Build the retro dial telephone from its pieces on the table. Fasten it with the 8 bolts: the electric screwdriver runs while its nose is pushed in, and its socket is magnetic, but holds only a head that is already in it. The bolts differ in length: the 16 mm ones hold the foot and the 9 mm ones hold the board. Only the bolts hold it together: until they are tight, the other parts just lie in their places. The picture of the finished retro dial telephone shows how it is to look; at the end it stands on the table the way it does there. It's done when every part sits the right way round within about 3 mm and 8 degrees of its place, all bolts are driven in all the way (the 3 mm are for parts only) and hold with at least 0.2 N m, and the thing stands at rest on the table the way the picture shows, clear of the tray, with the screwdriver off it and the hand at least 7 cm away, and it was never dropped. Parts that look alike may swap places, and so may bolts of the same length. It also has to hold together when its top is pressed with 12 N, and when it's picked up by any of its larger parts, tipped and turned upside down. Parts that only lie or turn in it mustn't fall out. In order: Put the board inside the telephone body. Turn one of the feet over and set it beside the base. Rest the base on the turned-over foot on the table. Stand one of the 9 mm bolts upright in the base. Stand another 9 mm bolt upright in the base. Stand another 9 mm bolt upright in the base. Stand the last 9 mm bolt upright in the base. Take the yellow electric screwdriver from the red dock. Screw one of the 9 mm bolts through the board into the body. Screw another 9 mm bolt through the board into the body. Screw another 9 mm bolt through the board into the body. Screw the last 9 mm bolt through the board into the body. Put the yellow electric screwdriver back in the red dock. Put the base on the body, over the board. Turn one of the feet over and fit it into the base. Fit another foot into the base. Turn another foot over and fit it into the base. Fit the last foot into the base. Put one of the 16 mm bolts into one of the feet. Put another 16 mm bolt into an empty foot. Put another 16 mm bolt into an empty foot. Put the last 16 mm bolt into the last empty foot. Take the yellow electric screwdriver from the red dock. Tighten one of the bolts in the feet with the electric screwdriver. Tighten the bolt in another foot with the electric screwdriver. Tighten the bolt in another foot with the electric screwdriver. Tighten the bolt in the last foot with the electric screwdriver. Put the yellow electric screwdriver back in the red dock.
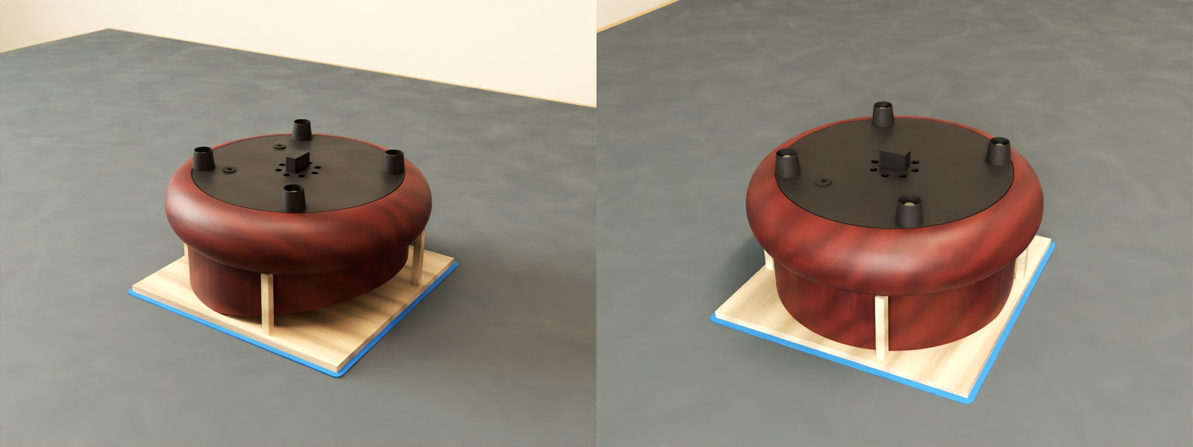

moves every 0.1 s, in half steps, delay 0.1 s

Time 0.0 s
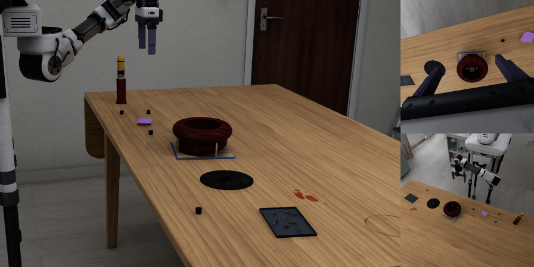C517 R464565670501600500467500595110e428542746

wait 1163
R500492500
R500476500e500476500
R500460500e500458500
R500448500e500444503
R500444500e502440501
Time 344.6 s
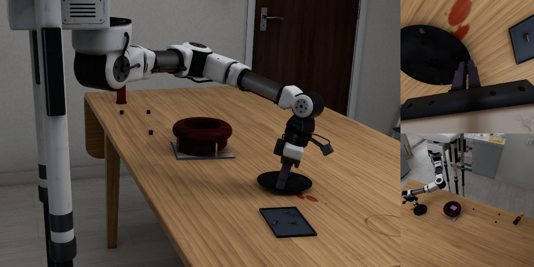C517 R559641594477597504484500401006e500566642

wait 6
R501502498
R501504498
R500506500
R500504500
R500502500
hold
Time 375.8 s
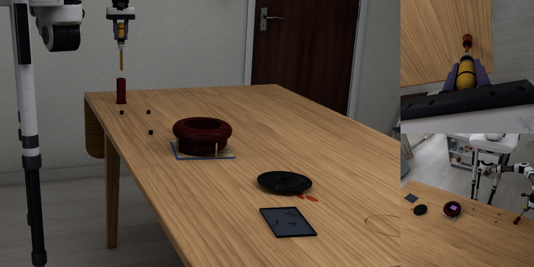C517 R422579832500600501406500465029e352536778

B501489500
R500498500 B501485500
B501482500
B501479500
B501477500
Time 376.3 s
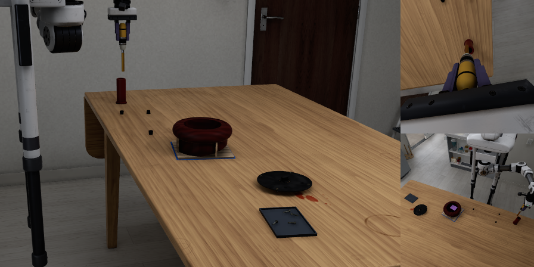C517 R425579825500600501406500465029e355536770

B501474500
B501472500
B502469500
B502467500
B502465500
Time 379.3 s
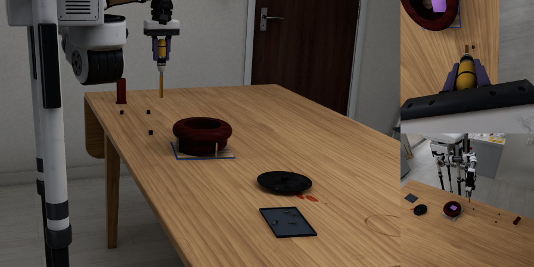C517 R473579710500600501406500465029e402536656

B501478500
B501481500
B501484500
B501487500
B500491500
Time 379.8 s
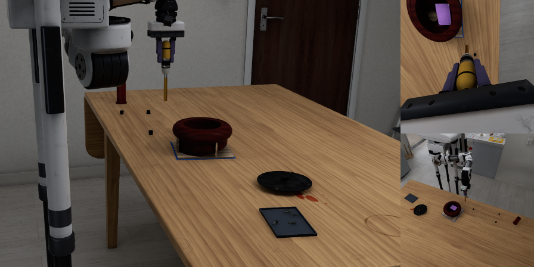C517 R477579701500600501406500465029e406536647

B500494500
hold
hold
hold
hold
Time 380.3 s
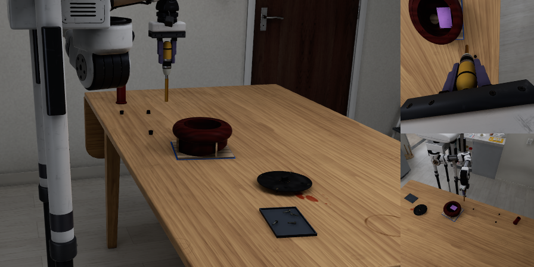C517 R477579700500600501406500465029e407536645

hold
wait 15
R507502492
R514506483
R529510467
R545512451
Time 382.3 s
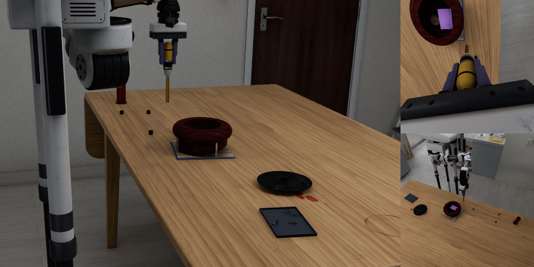C517 R479580698500600501407500464029e407536646

R558516436
R566518427
R569516423
R571512421
R571510418
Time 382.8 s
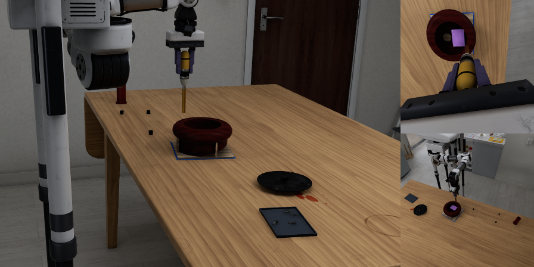C517 R496584680500600502407500465029e413536648

R571510418
R571508418
R571506418
R571504418
R571504418
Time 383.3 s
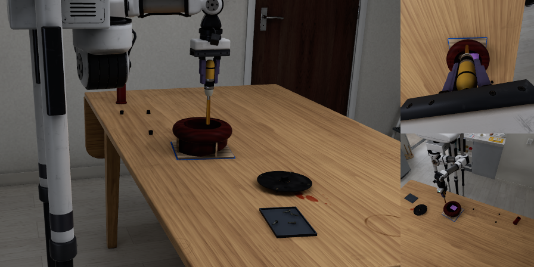C517 R515587658500600501406500465029e427534653

R569508420
R568514424
R567522426498500499500
R567530426
R564538426
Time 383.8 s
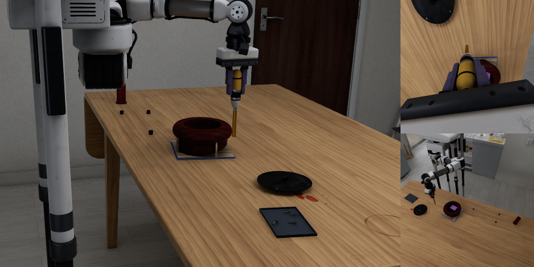C517 R534591638500600501407500464029e447533655

R560542428
R552544434
R544544443
R527538463
R512528484
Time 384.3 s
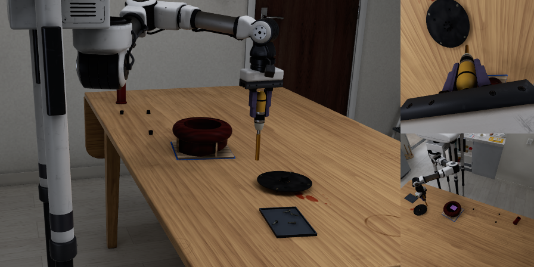C517 R548603620500600501406500465029e465537654

R501516498
hold
hold
hold
hold
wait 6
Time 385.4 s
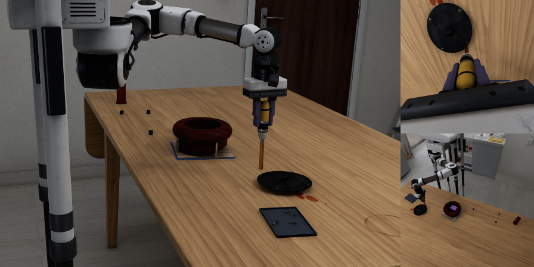C517 R549606620500600501406501465029e465539655

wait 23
R500504494
R501512490
R501516490
R501514493
R501508496
hold
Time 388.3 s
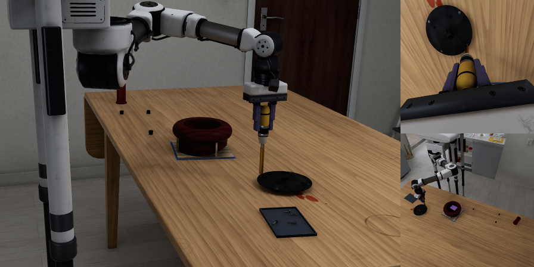C517 R549610618500600501406501465029e467540655

hold
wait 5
R500500500
R498504499
R498506499500492500500
R498504499500476500500
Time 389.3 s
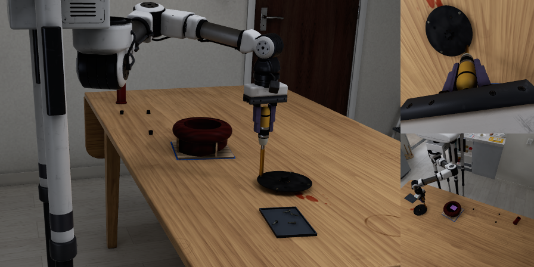C517 R549610618500600501407501464029e467540655

R498502499500464500500
R498502499500462500500
R499502502500462500500
R499500502500460500500
R498498499500460500500
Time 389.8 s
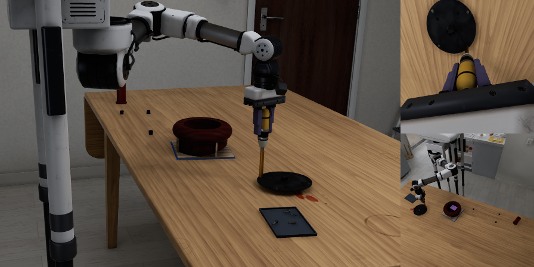C517 R549611618500600501423501436029e467539654

R498496499500462500500
R500498500500462500500
R500498500500462500500
R500500500500462500500
R498500499500462500500
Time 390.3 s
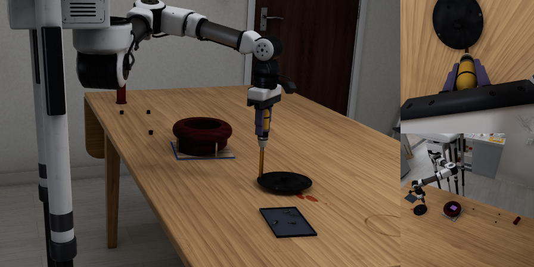C517 R549611617500600501451501413029e467537654

R498500499500460500500
R498498499500460500500
R500498500500462500500
R501498498500462500500
R501498498500462500500
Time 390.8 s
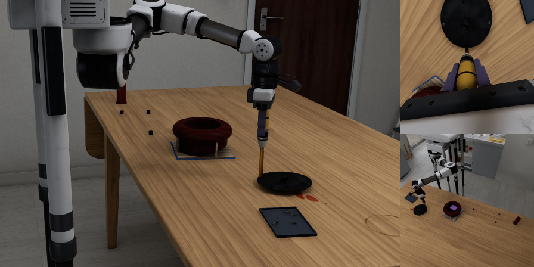C517 R549611617500600500485500401029e467535653

R500498497500462500500
R498498499500462500500
R501498498500460500500
R501498498500460500500
R500498500500462500500
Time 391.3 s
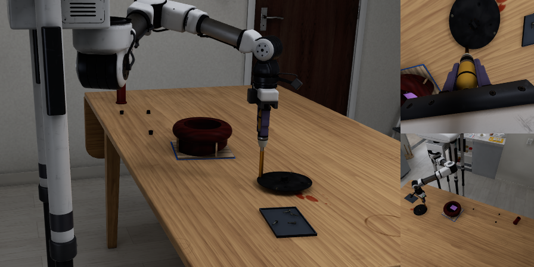C517 R549611617500600500521500402029e468533652

R500498500500470500500
hold
hold
hold
hold
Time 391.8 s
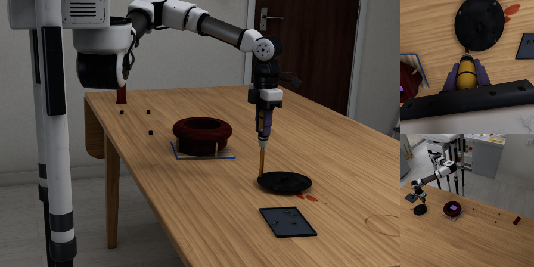C517 R549611617500600500537500407029e468532652

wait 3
R500498500
R500492500
R498484499
R496480499
R493480499
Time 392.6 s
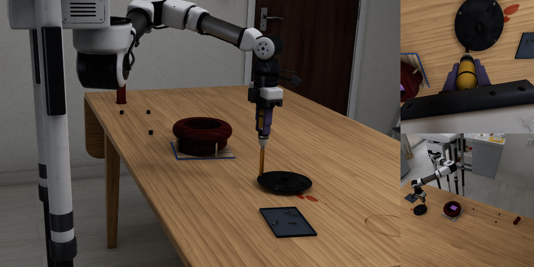C517 R549609617500600500537500407029e467530652

R488482495
R487486494
R493492496
hold
hold
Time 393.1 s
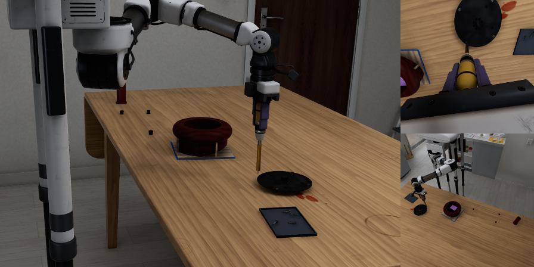C517 R546606616500600500537500407029e465529652

hold
hold
hold
hold
hold
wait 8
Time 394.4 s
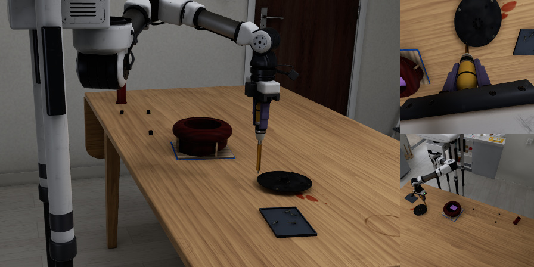C517 R546606616500600500537500407029e465529652

hold
hold
hold
hold
hold
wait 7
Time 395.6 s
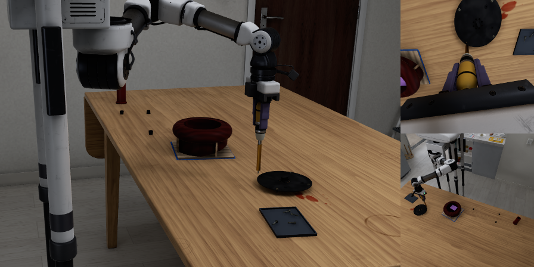C517 R546606616500600500537500407029e465529652

hold
hold
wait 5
R499496502
R493488508e488506505
R486476519e475516510
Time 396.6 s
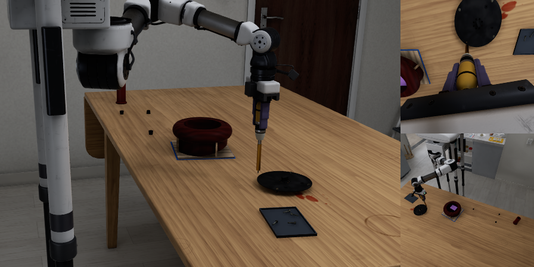C517 R546605616500600500537500407029e464529652

R476462534500502500500e458514512
R467450548500504500500
R459442560500506500500
R454440569500506500500
R447446573500506500500
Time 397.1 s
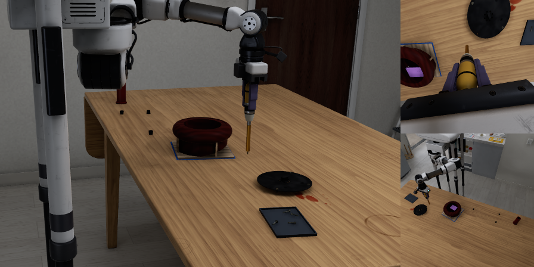C517 R537592630500600500533500406029e449528653

R442458577502506501500
R440470578502508501500
R442480579500508500500
R438488584500508500500
R435494584500508500500
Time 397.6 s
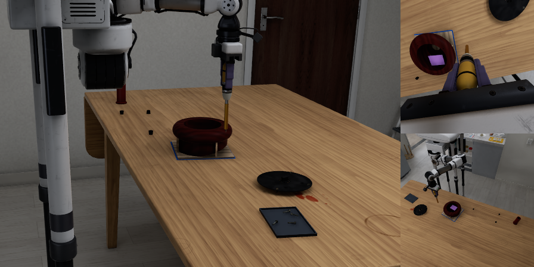C517 R521585651500600500527500404029e430529652

R435498584500508500500
R439500582500508500500
R441502584502506501500
R441504584502506501500
R442512582500508500500e467510490
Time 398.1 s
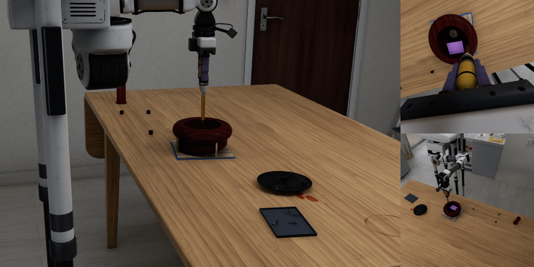C517 R504585673500600500520500402029e417533649

R449522572500508500500
R465538549
R483546525
R493540508
R499526502
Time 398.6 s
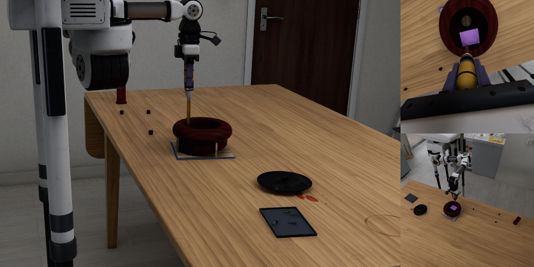C517 R495595684500600500517500401029e412538649

R498512499
hold
hold
hold
hold
hold
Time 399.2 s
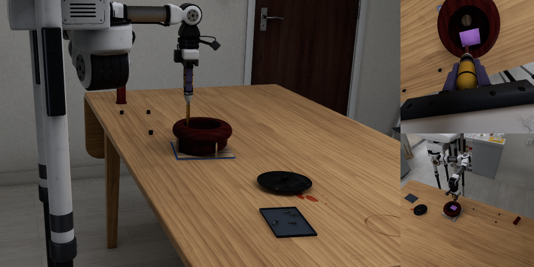C517 R495597684500600500517500401029e412539649

hold
hold
hold
hold
hold
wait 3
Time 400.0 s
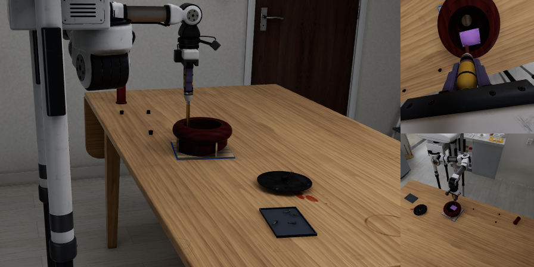C517 R495597684500600500517500401029e412539649

hold
hold
hold
hold
hold
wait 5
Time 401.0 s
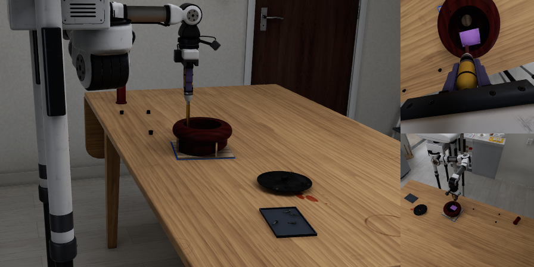C517 R495597684500600500517500401029e412539649

hold
hold
hold
hold
hold
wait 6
